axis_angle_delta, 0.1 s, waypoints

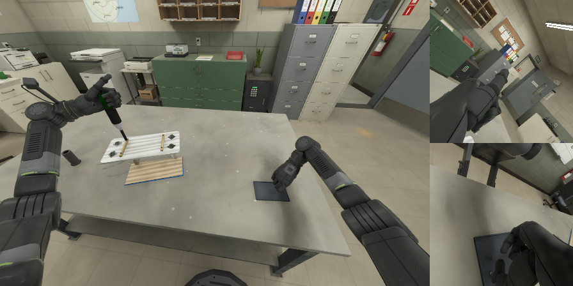R 503 -239 784, 5 6 -100, -76 65 0, 3, tips 17 34 106, 18 60 108, 6 43 74, -10 40 66, -21 39 60. L 550 411 1169, 5 -100 0, -99 -5 -12, 0, tips 65 -95 80, 22 -37 71, 5 -38 74, -11 -34 73, -28 -44 76. Base. Head 7 38. Camera 104 11 1375, 75 10 -65, 13 -99 -1

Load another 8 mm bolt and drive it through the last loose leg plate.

right position: 0.0 0.0 0.0; rotation: -0.33 -0.15 -0.93 0.2; thumb: 0.0 0.0 0.0; index: 0.0 0.0 0.0; middle: 0.0 0.0 -0.1; ring: 0.0 0.0 0.0; little: 0.0 0.1 0.0
left position: 0.2 0.0 -0.6; rotation: -0.90 0.43 -0.04 1.4; gripper: 0.1; thumb: -0.1 -0.1 0.0; index: 0.0 -0.1 -0.4; middle: 0.0 -0.1 -0.6; ring: 0.0 -0.1 -0.4; little: 0.0 0.0 -0.2
base: 0.0 0.0 0.0
head: 0.4 0.0
